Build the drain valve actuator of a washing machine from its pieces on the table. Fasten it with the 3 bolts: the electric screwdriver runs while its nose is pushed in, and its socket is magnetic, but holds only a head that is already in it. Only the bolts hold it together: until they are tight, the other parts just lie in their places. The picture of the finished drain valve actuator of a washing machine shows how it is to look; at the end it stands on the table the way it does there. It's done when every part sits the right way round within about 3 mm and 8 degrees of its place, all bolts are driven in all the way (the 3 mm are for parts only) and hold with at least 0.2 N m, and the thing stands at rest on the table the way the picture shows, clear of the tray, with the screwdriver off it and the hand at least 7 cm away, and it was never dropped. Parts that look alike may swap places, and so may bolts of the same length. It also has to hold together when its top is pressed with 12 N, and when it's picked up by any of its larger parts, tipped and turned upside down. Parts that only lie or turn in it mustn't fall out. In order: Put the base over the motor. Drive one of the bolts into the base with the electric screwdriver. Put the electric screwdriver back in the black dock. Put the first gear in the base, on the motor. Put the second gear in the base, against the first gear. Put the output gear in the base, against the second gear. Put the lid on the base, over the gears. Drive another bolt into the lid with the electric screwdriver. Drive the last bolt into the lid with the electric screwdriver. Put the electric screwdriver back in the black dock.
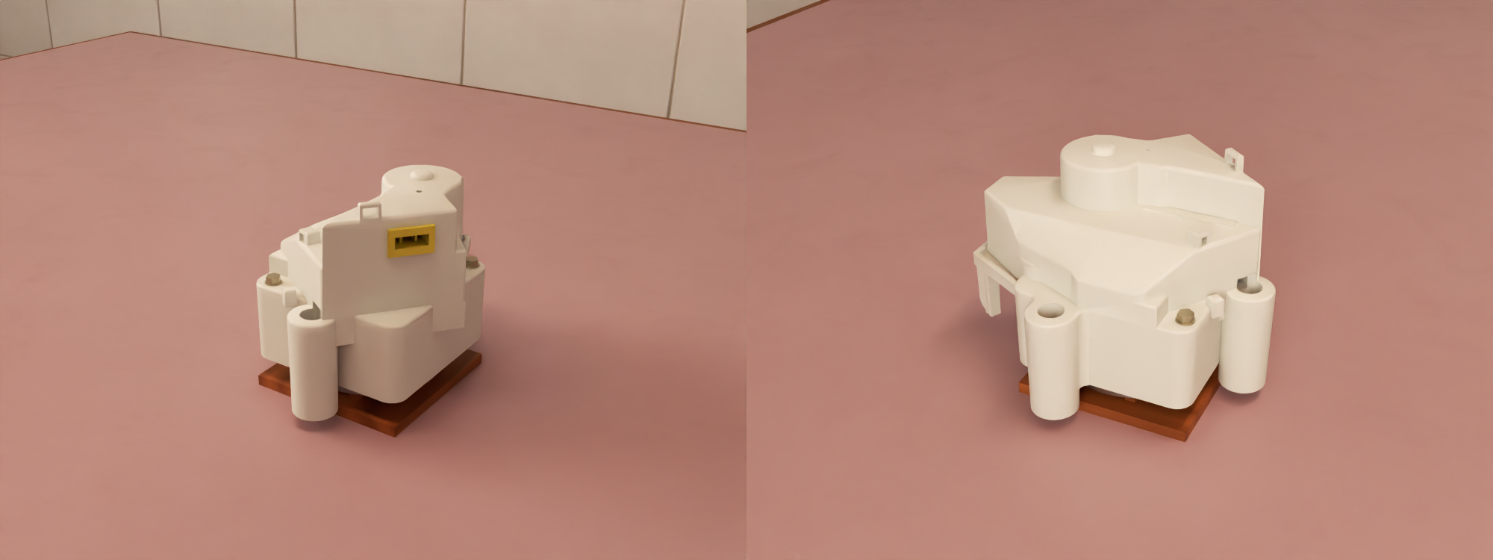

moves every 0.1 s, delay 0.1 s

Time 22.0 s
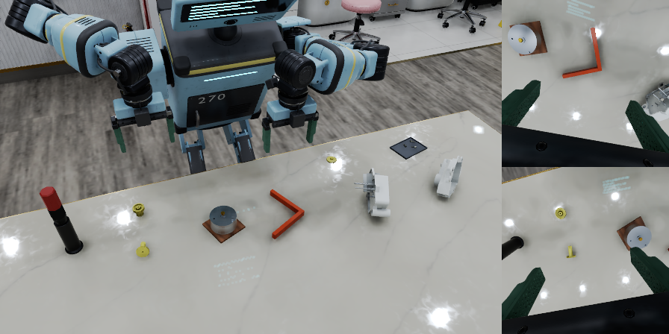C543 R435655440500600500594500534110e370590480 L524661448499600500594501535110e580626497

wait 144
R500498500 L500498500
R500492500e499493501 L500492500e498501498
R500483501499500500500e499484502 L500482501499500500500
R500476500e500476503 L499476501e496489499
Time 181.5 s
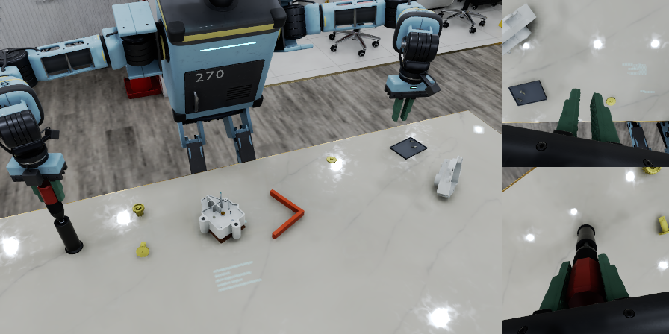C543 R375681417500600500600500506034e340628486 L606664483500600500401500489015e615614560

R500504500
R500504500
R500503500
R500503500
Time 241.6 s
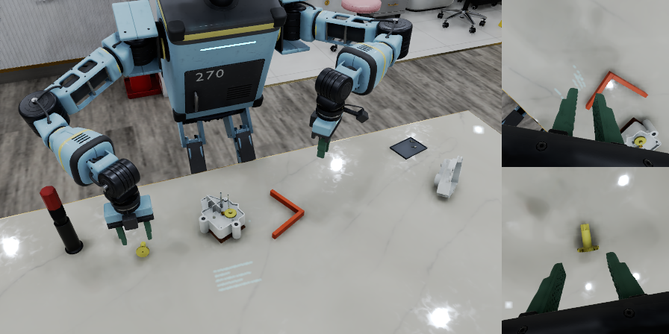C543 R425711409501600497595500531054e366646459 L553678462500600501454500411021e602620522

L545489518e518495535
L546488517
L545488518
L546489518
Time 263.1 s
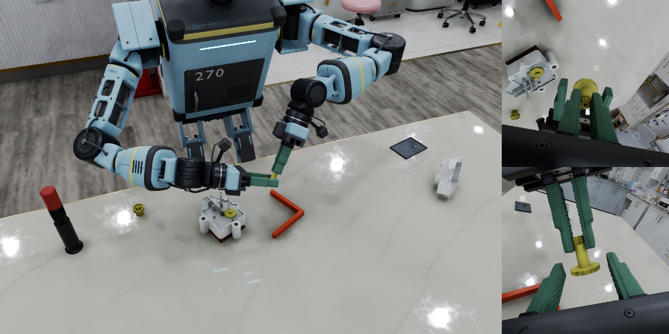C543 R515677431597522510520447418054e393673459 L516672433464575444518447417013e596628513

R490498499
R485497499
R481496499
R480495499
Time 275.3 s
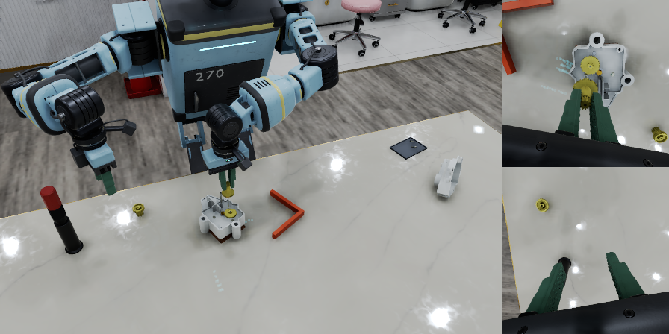C543 R414664413500600500562500422054e359632462 L484692440500600501409501458013e545625485

L501504500
L500503500
L500503500
L500504500
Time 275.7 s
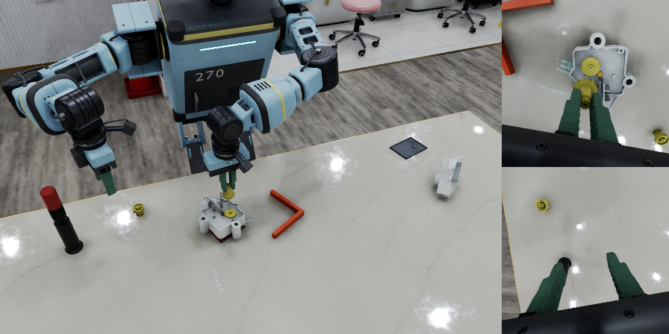C543 R414664413500600500562500422054e359632462 L484694440500600501409501458013e545626485

L500505500
L500500500
hold
hold
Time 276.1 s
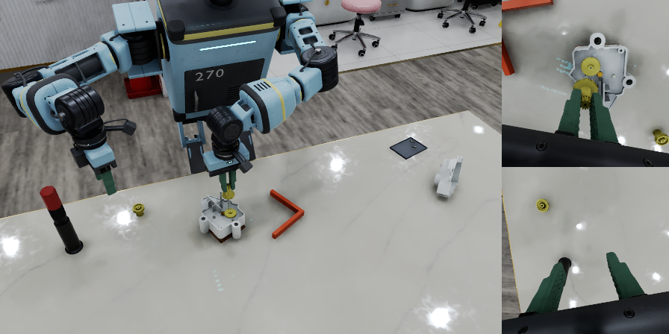C543 R414664413500600500562500422054e359632462 L484694440500600501409501458013e545626485

hold
hold
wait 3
L501501498
hold
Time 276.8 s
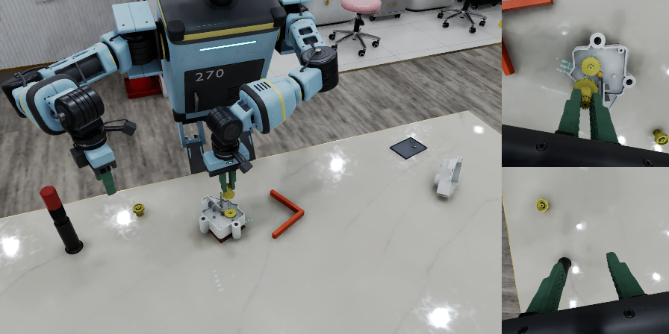C543 R414664413500600500562500422054e359632462 L484694440500600501409501458013e545626485

L502502499
L502502501
L501502502
L500502502
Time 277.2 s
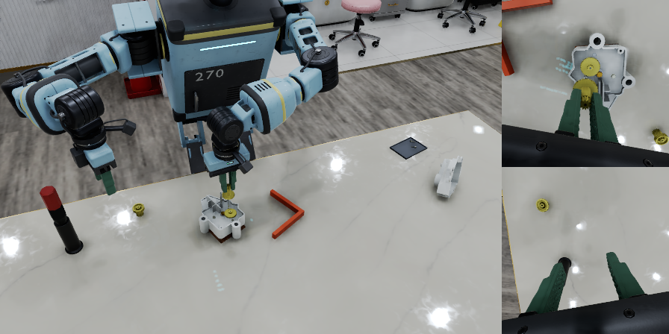C543 R414664413500600500562500422054e359632462 L484694440500600501409500458013e545626485

L499502501
L499502500
L499501499
L500500499
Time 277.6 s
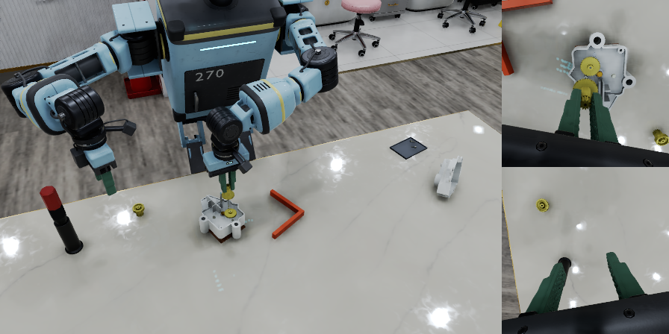C543 R414664413500600500562500422054e359632462 L484695440500600501409501458013e545626485

L501499499
hold
L501500500
L501500501
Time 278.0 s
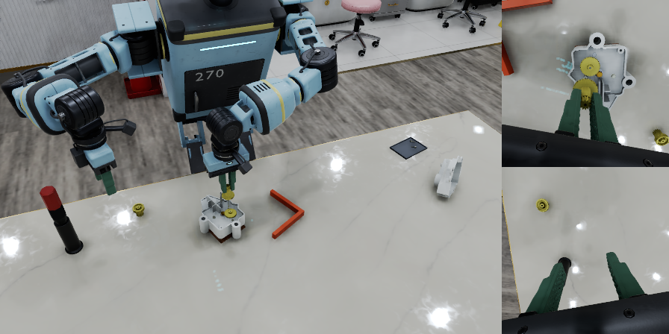C543 R414664413500600500562500422054e359632462 L484694440500600501409501458013e545627485

hold
L500500501
hold
hold
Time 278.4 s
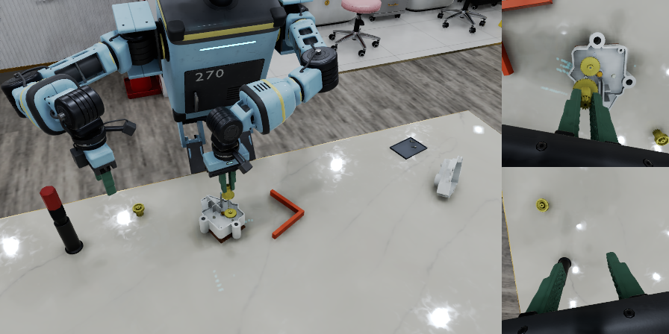C543 R414664413500600500562500422054e359632462 L484694440500600501409500458013e545626485

L500501500
L500502500
hold
hold
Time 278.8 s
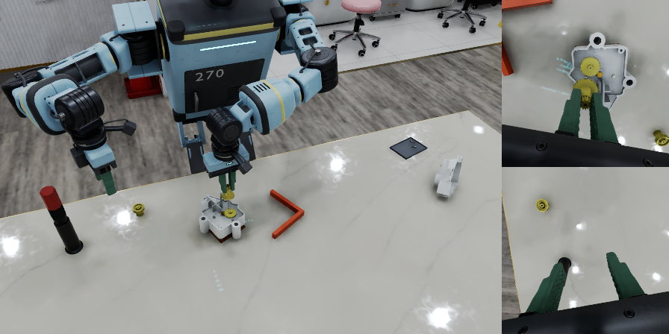C543 R414664413500600500562500422054e359632462 L484695440500600501409501458013e545627485

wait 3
L500501501
L500505501500501500500
L501510500
L501512500501501500500
L501511500501501500500
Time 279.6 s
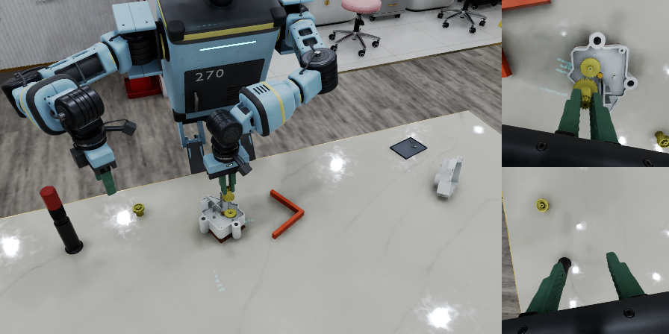C543 R414664413500600500562500422054e359632462 L484697440500600501409501459013e545628485

L501511500501501500500
L501511501501501500500
L501512501501501500500
L501512501501502500500
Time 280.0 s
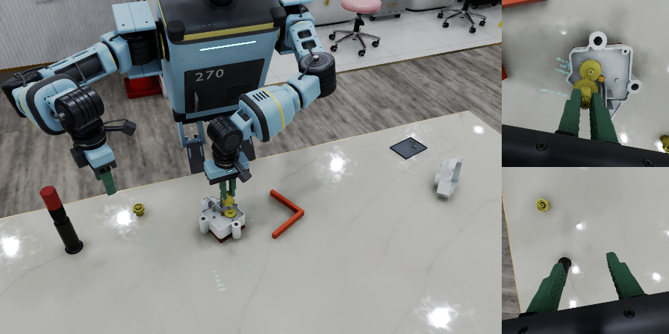C543 R414664413500600500562500422054e359632462 L484702440500600502408501460013e544631485

L501509501
L501505500
L501502500501499499500
L501502500
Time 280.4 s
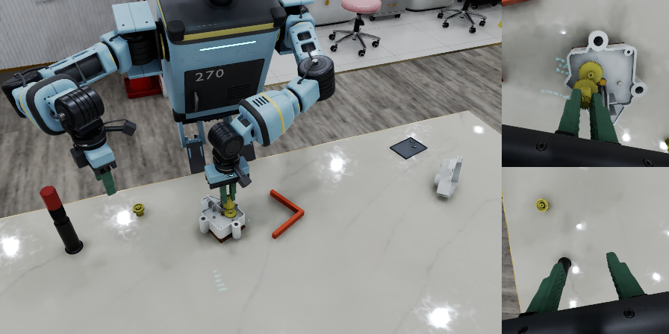C543 R414664413500600500562500422054e359632462 L484705440499600503407500462013e544633485

L501502500500498500500
L501502500500498500500
hold
L501502500501498500500
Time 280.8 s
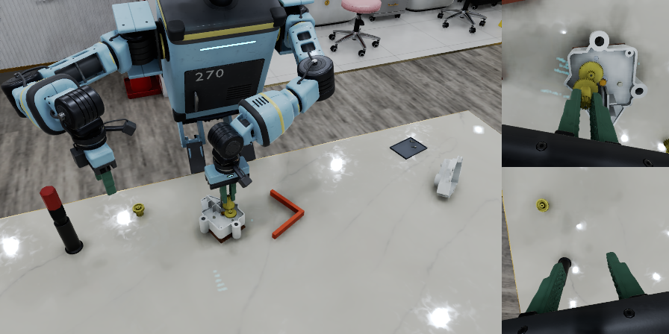C543 R414664413500600500562500422054e359632462 L483705440499600503408500460013e544633485

hold
L501502500500498499500
hold
L501502500500499500500
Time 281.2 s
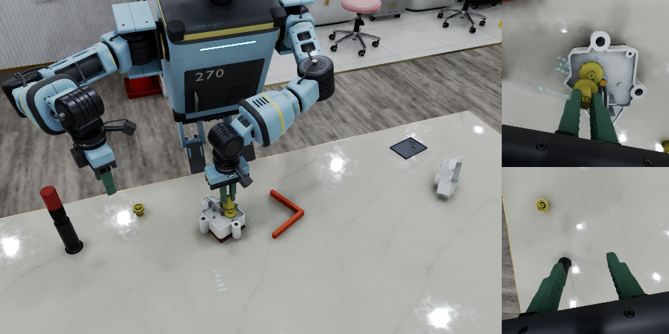C543 R414664413500600500562500422054e359632462 L483705440499600503409501458013e544633485

L501503500501498500500
hold
L502503500500498500500
L502503501
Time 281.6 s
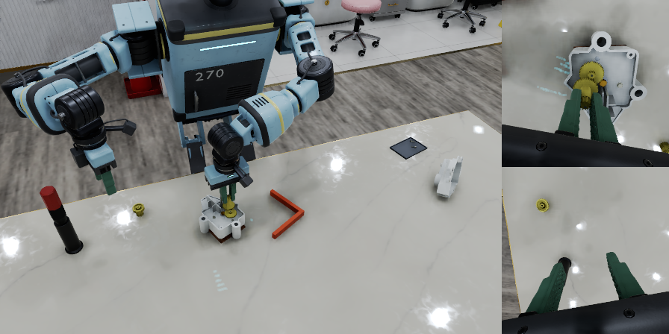C543 R414664413500600500562500422054e359632462 L483705440499600503410501456013e543633485

L502503501500498499500
L501503501501499499500
L501503500501502499500
L501504500501505499500
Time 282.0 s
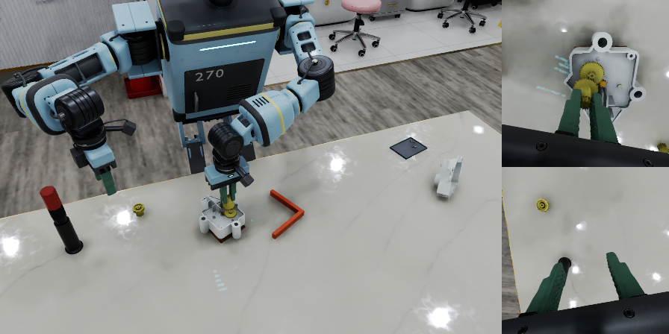C543 R414664413500600500562500422054e359632462 L483705440499600503411500454013e544633485

hold
L501504500500501500500
hold
hold
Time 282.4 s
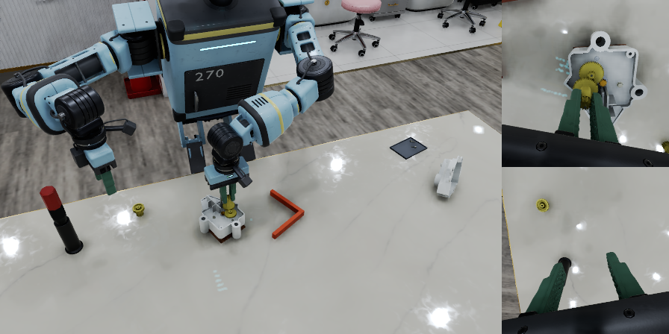C543 R414664413500600500562500422054e359632462 L483705440500600503409501458013e543633485

hold
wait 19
L501503500
L501501500
L500499500
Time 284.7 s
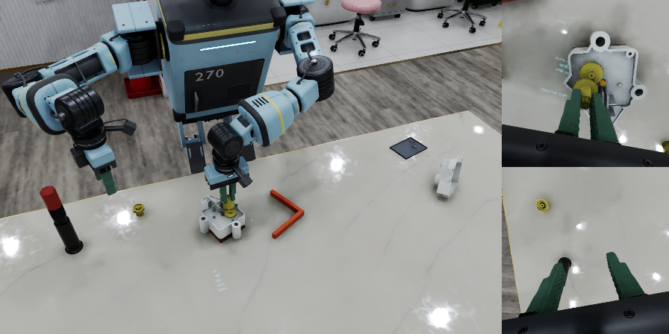C543 R414664413500600500562500422054e359632462 L483705440500600503409501458013e543633485

L500497501
hold
L500497501
L500499501500495500500
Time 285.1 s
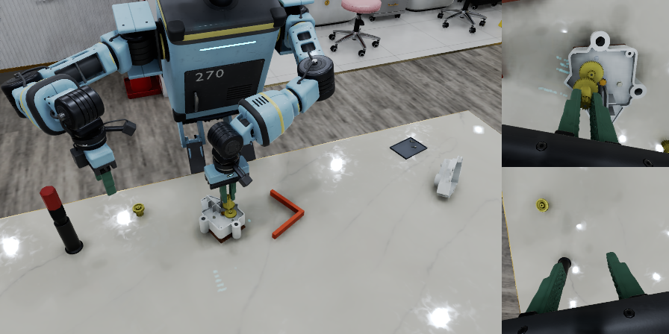C543 R414664413500600500562500422054e359632462 L483705440500600503409501458013e544633485

L500499501500488500500
L500499501500477499500
L500500500500466499500
L500500500499459498500
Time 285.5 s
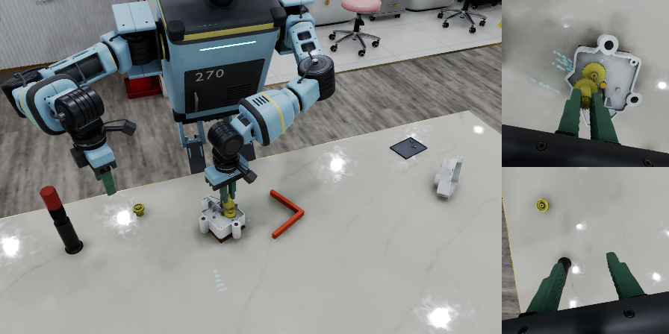C543 R414664413500600500562500422054e359632462 L484704440499600503423501436013e544632485

L500500500499457498500
L500500500499458499500
L500500500499458499500
L500500500499457499500
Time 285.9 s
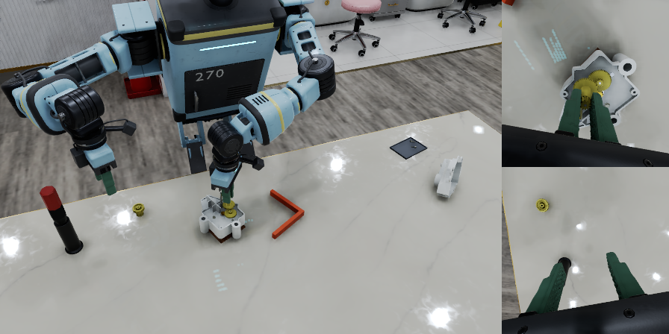C543 R414664413500600500562500422054e359632462 L484705440500600501476501403013e544632485

L500500500499458499500
L500500500500467500500
L500500500500481500500
L500500500500489500500e499496500
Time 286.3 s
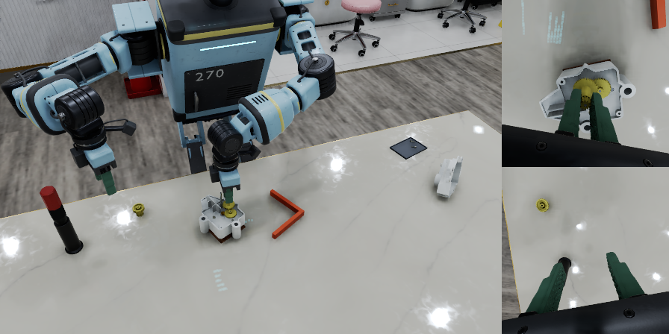C543 R414664413500600500562500422054e359632462 L484704440500600501530501405013e544632485

L497500502500493500500e491477499
L499500501500493500500e483458499
L500499500500495500500e486468500
hold
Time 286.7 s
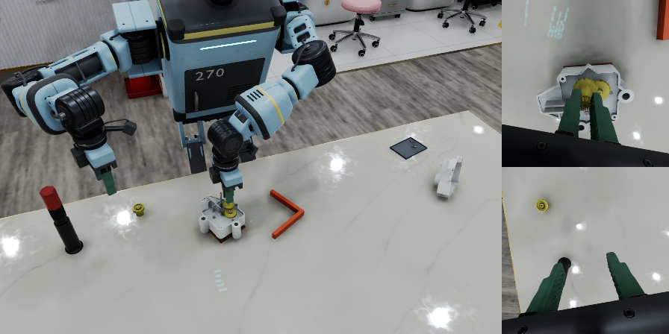C543 R415664413500600500562500422054e359632462 L484704440500600500541500409013e541622485

L500500499
hold
hold
hold
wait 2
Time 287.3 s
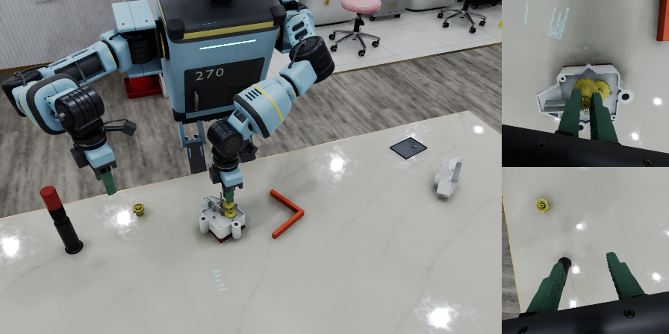C543 R414664413500600500562500422054e359632462 L484704440500600500541500409013e539620485

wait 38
L500500500
L500500501500503502500
L500501501501504503500
L500503501
L500503501
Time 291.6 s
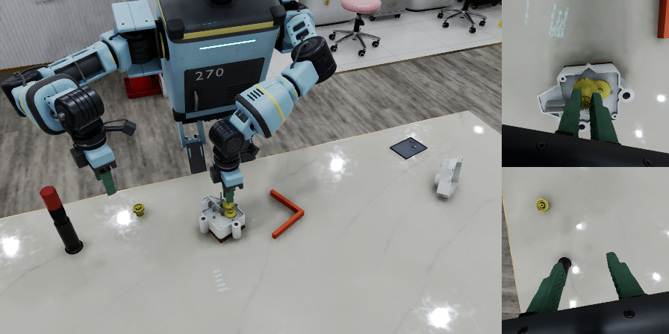C543 R414664413500600500562500422054e359632462 L484705440498600501538502408013e541620485

L500502501
L500502501500499500500
hold
L500501501501498500500
